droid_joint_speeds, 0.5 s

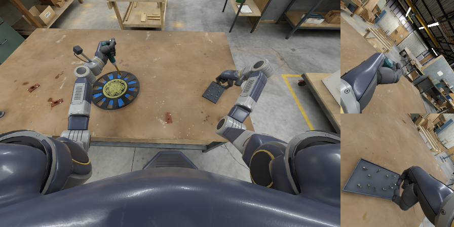R joints 17 39 15 68 25 -91 -65, 570 -322 781, 0 0 -100, 78 63 0, 2, tips 17 35 106, 19 59 108, 6 44 74, -10 40 66, -21 39 59. L joints 51 43 -49 67 114 -31 5, 688 271 975, 49 -87 -1, -87 -49 -8, 0, tips 34 -65 102, 20 -40 66, 6 -39 66, -9 -33 63, -22 -32 60. Torso joints 511. Base. Head 0 64. Camera 97 1 1351, 44 0 -90, 0 -100 0

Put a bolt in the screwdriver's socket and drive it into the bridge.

[0.00, 0.00, 0.00, 0.00, 0.00, 0.00, 0.00, 0.98, 0.000, 0.000, 0.000, 0.000, 0.000, 0.000, 0.000, 0.000, 0.000, 0.000, 0.000, 0.000, 0.000, 0.000, 0.000, -0.01, -0.02, 0.02, -0.02, 0.02, -0.02, -0.05, 1.00, 0.000, 0.000, 0.000, 0.000, 0.000, 0.000, 0.000, 0.000, 0.000, 0.000, 0.000, 0.000, 0.000, 0.000, 0.000, 0.000, 0.000, 0.000, 0.000, 0.00, 0.00]
